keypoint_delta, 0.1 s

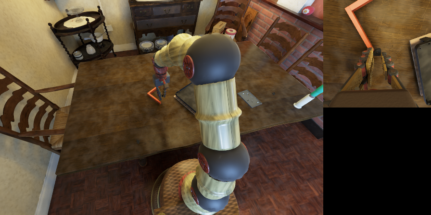R 3 671 569, 3 100 0, 93 -3 38, 18. Base. Camera 1514, 0 82 57, 100 0 0

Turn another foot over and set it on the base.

R530487528522500497506498498 B500500500
